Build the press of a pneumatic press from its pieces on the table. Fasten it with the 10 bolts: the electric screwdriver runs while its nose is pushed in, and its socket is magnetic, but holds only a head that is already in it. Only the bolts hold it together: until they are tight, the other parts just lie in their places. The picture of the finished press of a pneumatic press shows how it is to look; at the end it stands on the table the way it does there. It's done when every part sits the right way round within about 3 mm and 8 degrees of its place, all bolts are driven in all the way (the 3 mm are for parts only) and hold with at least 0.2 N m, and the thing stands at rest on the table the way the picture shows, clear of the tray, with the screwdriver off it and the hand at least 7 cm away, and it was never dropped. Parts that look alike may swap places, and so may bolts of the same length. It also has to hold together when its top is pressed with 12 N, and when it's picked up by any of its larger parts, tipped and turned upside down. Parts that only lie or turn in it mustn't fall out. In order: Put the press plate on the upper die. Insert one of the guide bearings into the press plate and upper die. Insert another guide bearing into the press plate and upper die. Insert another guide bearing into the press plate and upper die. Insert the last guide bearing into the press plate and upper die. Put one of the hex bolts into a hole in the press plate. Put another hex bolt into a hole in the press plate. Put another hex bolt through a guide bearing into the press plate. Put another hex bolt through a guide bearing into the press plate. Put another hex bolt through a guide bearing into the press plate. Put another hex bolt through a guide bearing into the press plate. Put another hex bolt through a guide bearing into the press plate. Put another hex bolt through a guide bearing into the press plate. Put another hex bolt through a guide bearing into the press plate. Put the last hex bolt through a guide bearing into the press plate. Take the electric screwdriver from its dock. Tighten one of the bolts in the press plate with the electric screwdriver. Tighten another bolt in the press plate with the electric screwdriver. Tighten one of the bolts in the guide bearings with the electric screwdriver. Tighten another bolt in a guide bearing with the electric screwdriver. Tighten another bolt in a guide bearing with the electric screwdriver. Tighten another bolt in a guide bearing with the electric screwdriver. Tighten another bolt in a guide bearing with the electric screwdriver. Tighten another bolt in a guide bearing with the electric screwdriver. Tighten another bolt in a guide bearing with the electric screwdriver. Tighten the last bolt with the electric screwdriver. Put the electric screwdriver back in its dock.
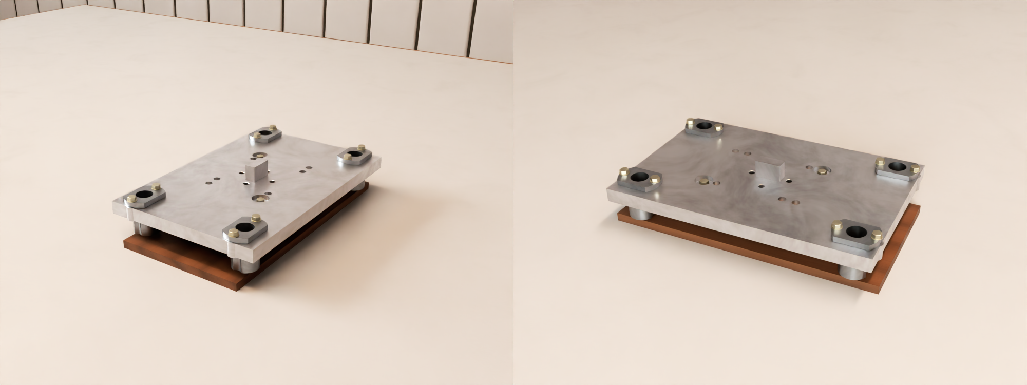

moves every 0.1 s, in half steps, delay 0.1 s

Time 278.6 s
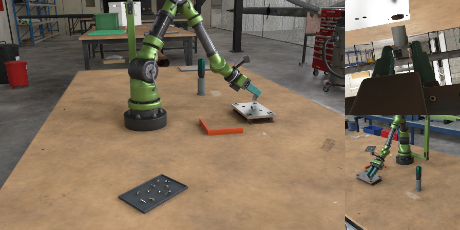C518 R591591591580557516480500598029e504492581

R500508500500500500500
R500504500
hold
hold
hold
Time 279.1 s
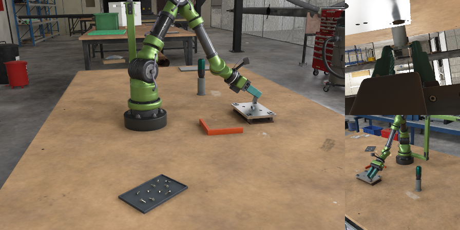C518 R591593591581557516480501598029e505493583

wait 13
R501504502
R499506503
R499506503
R500506500
R503504501
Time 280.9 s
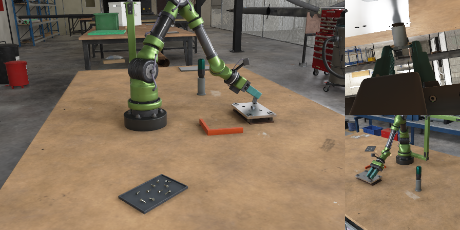C518 R591594591581557516480501598029e505494584

hold
R504504499
R502504499500500496500
R498502501503500486500
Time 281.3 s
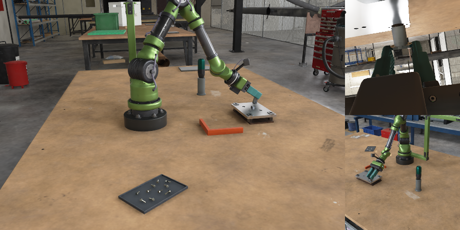C518 R591594591581557516480501598029e506494584

R494498500505500479500
R494498500504500477500
R494500500504500477500
R496500500505500479500
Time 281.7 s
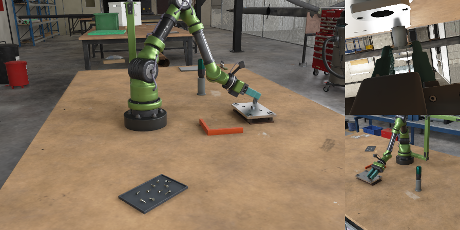C518 R591594591587547517481501598029e508497588

R496502500503500481500
R496502500501500487500
R497504499
hold
